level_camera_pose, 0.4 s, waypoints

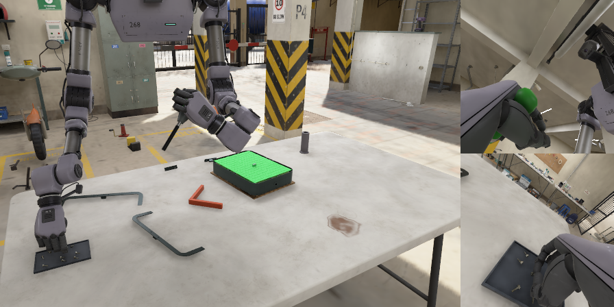R -496 625 814, 1 100 0, 36 0 -93, 0, tips 15 40 108, 21 51 109, 5 44 66, -12 42 58, -28 39 53. L -164 199 995, -84 -19 51, 20 77 61, 6, tips 14 -19 127, 19 -35 116, 5 -44 78, -11 -39 76, -27 -36 73. Base. Camera 641, 0 37 93, 100 1 0
R376656454501600500536500407000t500500500i500500500m500500500r500500500l500500500 L459550499416481551520577561006t500500500i500500500m500500500r500500500l500500500 B500500500

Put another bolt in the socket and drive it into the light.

R376655454t501504498i500496498r500500501l500499501 L459550499416482551520577560000t501493500i500500501m500501497r500499491l499499486
